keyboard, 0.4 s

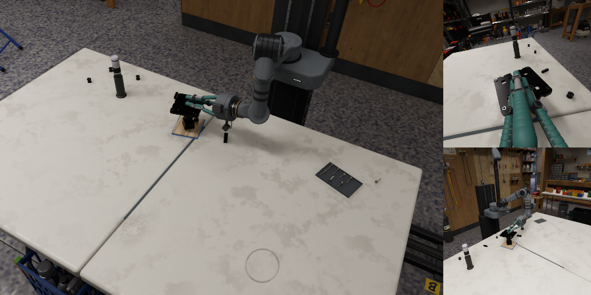R -88 952 1207, -86 21 47, 30 -52 80, 14. Base. Camera 1098, 3 71 71, 100 -4 0

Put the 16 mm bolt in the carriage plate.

> f1 x14
